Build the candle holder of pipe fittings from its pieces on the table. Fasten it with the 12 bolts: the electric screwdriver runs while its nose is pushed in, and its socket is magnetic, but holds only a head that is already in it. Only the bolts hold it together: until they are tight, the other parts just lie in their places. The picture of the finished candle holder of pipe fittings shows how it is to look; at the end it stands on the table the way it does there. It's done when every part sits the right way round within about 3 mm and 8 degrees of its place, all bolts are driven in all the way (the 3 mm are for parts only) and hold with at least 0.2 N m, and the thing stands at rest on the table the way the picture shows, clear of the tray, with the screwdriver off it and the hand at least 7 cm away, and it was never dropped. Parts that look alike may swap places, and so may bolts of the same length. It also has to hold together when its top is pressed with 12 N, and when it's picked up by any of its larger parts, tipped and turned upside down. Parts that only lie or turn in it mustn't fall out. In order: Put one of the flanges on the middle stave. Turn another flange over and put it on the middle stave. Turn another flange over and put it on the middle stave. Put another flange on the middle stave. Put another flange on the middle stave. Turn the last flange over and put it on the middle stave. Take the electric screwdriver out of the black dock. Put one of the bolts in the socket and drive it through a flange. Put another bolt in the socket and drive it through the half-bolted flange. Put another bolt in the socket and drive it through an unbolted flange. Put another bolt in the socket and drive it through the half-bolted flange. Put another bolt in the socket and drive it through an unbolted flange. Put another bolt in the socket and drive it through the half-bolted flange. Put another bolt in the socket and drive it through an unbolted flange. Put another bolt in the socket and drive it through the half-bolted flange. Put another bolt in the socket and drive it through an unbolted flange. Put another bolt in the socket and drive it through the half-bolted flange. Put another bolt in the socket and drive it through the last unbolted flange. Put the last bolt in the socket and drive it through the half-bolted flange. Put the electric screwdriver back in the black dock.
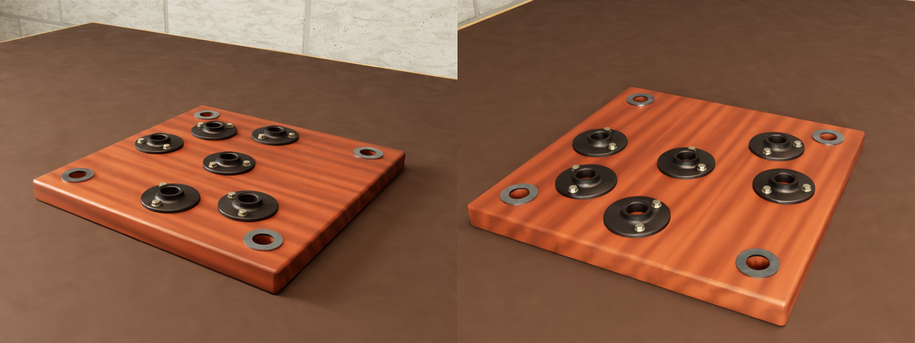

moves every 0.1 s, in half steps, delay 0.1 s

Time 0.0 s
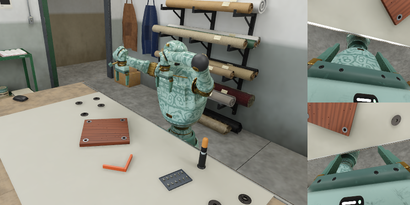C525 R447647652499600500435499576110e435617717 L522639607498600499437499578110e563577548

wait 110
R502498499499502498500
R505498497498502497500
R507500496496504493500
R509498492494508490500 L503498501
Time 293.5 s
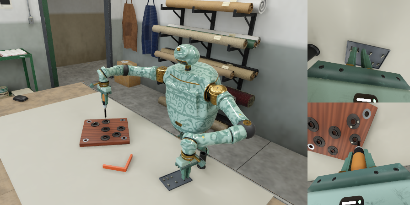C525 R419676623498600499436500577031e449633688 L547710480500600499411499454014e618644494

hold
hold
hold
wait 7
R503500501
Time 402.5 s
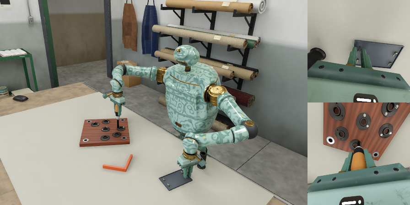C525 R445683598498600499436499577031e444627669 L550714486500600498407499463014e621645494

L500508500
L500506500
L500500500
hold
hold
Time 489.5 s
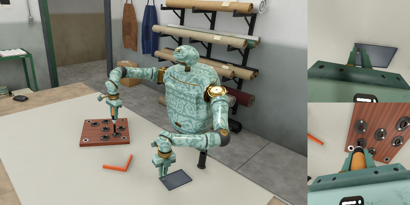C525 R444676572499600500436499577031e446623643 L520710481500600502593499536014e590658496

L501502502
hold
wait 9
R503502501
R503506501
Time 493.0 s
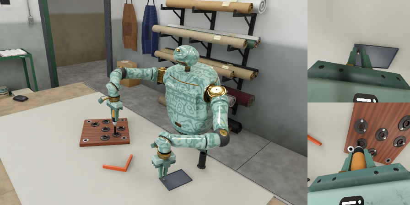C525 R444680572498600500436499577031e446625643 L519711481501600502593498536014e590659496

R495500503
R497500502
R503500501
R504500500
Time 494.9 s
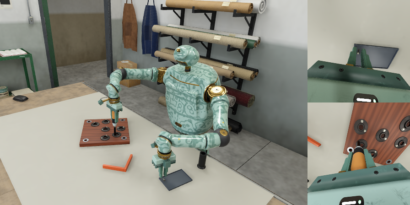C525 R444682572498600500436499577031e446627643 L520711481501600502593498536014e590659496

hold
hold
R501508502e500488500
hold
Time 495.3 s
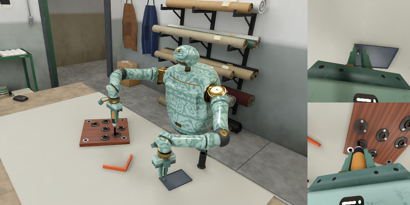C525 R444682572498600500436499577031e446627643 L520711481501600502593498536014e590659496

R501508502
R501510502
hold
hold
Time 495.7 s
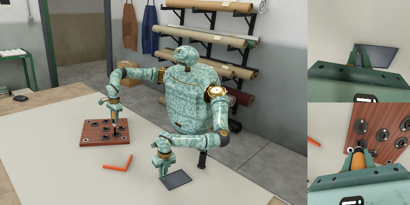C525 R444682572498600499436499577031e446625643 L520711481501600502593498536014e590659496

R501510502
hold
hold
hold
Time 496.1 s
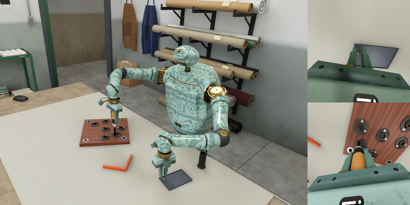C525 R444683572498600499436499577031e446625643 L520711481501600502593498536014e590659496

R501510502
hold
hold
R501510502
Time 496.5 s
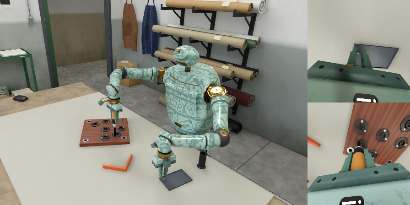C525 R444683572498600499436499577031e446625643 L520711481501600502593498536014e590659496

hold
hold
hold
R501510502
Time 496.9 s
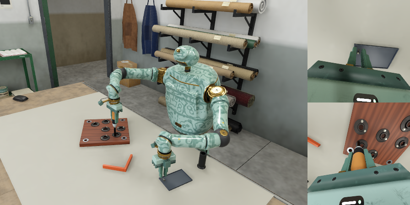C525 R444683572498600500436499577031e446625643 L520711481501600502593498536014e590659496

hold
hold
R501510502
L502500496
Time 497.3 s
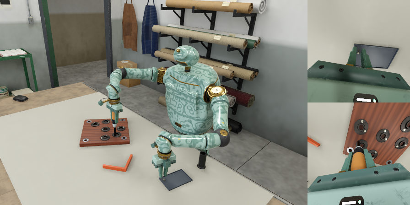C525 R444683572498600500435499576031e446625643 L520711481501600502593498536014e590659496

L503502494
L505502493500498500500
R501510502 L503502494
L501502495
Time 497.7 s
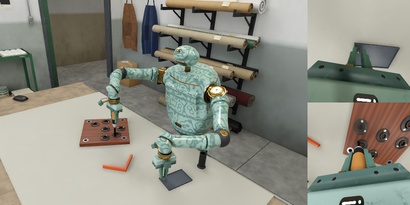C525 R444683572498600500436499577031e446625643 L520711480501600502593498536014e590659496

L501504495
L503504494500498500500
L503504494
L504502495
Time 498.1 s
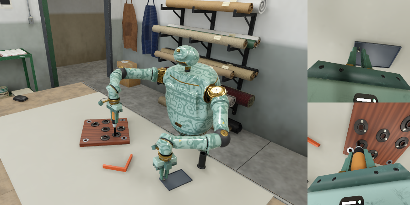C525 R444683572498600500436499577031e446625643 L521712479501600502593498537014e590659496

L502502496
L501506497
L500508500
L501508502500498500500
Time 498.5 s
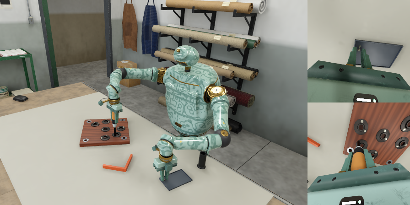C525 R444683572498600500436499577031e446625643 L521713478501600502593498537014e591660496

L503506501
L502506499
L499506498
R501512502 L500500500
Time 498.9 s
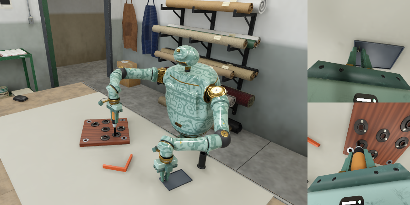C525 R444683572498600499436499577031e446625643 L522714478501600502592499538014e591660496

hold
hold
hold
hold
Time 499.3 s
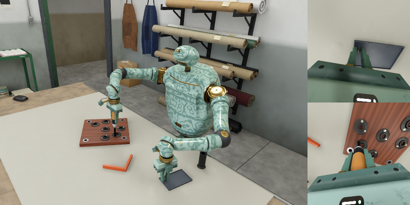C525 R444683572498600500436499577031e446625643 L522714478501600502592498538014e591660496

hold
hold
L498500501500500500492
hold
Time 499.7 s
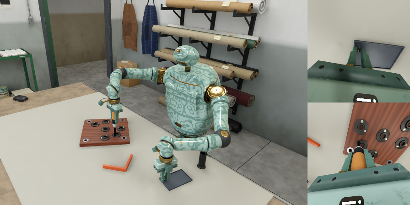C525 R444683572498600500436499577031e446625643 L522714478501600502592499538010e591660496

L500500500
hold
L499500498500500500497
hold
L500500500500500500497
L500500500500500500497
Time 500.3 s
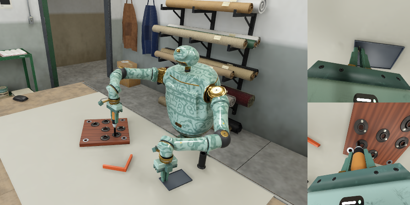C525 R444683572498600500436499577031e446625643 L522714478501600502592499538008e591660496

L503494501500500500497
L506486503500500500497
L509488504500500500497
L508500502500500500497
L504508500500500500497
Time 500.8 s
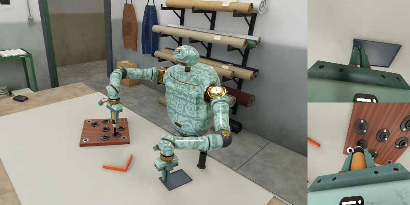C525 R444683572498600500436499577031e446625643 L523712478500600502593499538008e592659496

L502510499500500500497
L500506500500500500515
L500502500500500500506
hold
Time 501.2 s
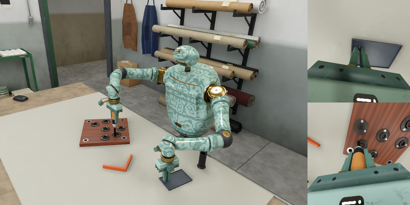C525 R444683572498600500436499577031e446625643 L524714478500600502592499538017e593660496

hold
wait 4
L498494501
L498482504
L497480506
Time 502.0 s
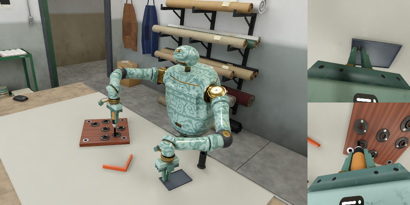C525 R444683572498600500436499577031e446625643 L524713478500600502592499538014e593660496

L497488511
L495496512
L494498510
L495500507
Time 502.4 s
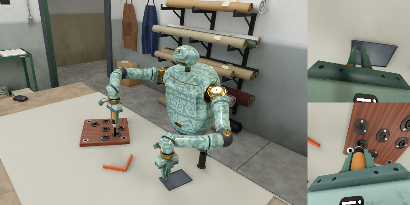C525 R444683572498600500436499577031e446625643 L523711481500600502592499538014e593659495

L498500504
hold
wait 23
L500504500
L500508500
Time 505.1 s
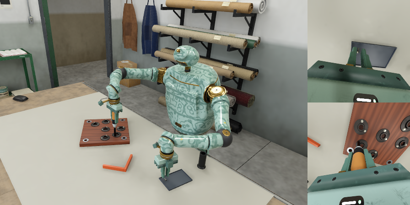C525 R444683572498600500436499577031e446625643 L522711481500600502592499538014e593659495

L498510501
L498508501500498500500
L500506500
L500506500
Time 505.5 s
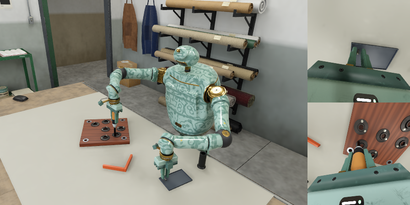C525 R444683572498600500436499577031e446625643 L522713481501600502592499539014e592660496

L498508501
L498510501
L500508500
L499508498
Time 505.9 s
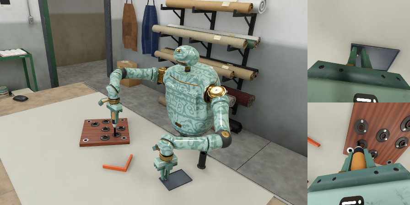C525 R444683572498600500436499577031e446625643 L522715481501600502592499539014e592661496

L500508500
L501508502
L500500500
hold
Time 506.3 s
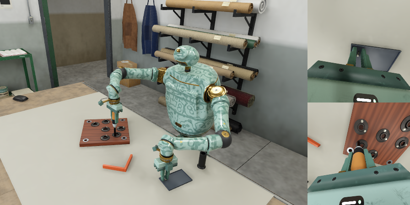C525 R444683572498600499436499577031e446625643 L522715481500600502592499539014e592661496

hold
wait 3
L500500500500500500486
hold
hold
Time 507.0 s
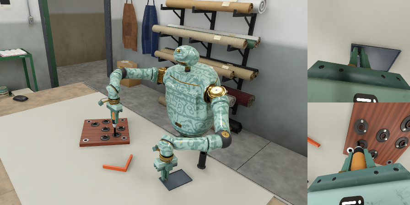C525 R444683572498600500436499577031e446625643 L522715481500600502592499539002e592661496

hold
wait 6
L498496501
L500486500
L500476500
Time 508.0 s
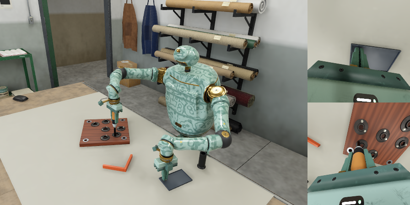C525 R444683572498600500436499577031e446625643 L522715481500600502592499539002e592660496

L500472500
L498476501
L498486501
hold
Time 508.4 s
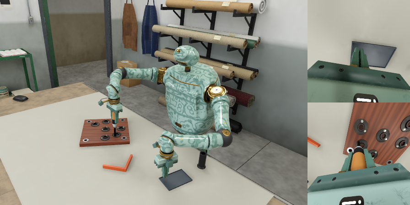C525 R444683572498600500436499577031e446625643 L522710481500600502592499539002e592658495

hold
hold
L500500500
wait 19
R501510502 L500498500
R502498503 L498484501
R504482502 L498466504500498500500
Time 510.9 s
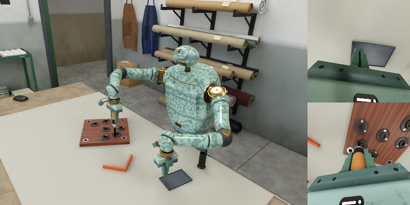C525 R444683572498600500436499577031e446625643 L522709481500600502592499539002e592657495

R504468502 L495460524506474503500
R504450502 L490464547514444508500
R517440502496500498500 L483476563522422510500
R538436498492500493500 L478486573531406510500
